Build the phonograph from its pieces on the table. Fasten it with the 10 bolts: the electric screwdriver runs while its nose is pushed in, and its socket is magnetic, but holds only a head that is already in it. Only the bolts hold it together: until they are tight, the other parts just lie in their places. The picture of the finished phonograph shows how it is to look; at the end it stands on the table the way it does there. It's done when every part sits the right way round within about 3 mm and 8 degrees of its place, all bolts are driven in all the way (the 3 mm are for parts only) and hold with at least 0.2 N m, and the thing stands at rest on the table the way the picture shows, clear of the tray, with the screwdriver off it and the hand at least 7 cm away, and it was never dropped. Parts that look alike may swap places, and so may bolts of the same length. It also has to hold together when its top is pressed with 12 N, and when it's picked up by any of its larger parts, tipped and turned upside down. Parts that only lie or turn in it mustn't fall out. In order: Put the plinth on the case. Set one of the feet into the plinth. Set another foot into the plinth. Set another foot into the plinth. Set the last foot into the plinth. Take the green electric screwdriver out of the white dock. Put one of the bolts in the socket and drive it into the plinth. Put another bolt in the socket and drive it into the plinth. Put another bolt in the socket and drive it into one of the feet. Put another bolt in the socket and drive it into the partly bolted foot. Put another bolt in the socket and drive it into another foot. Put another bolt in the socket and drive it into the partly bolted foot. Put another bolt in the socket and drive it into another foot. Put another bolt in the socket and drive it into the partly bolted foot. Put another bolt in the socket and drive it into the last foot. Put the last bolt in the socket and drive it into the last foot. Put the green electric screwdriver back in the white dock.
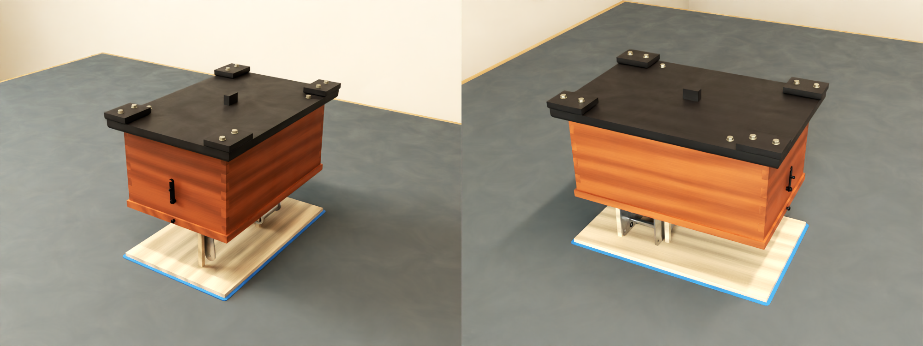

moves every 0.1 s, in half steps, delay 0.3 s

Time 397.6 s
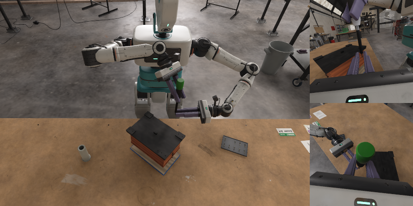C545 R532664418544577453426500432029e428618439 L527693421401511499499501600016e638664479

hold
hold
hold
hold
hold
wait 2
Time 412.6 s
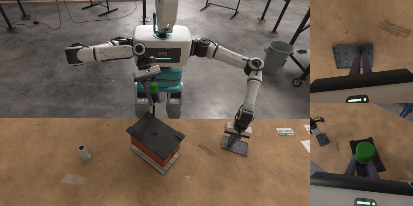C545 R501667413531576443412500453029e405622449 L612746403500600500404500529007e635651470

R502504501
hold
hold
hold
hold
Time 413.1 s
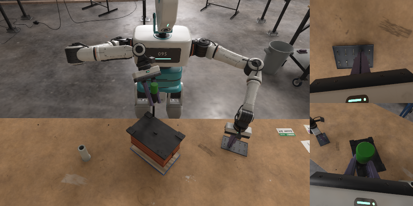C545 R501667413531576442412500453029e405622449 L613746403501600500404501529002e635651470

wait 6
R501502498
R501498498
R501494498
R501492496
hold
R500498500
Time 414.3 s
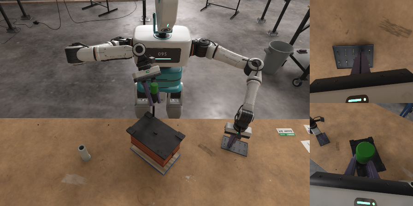C545 R501667413531576443412500453029e405622449 L613746403501600500404501529002e635651470

R500500500
R500502500
R500504500
R500506500
R500506500
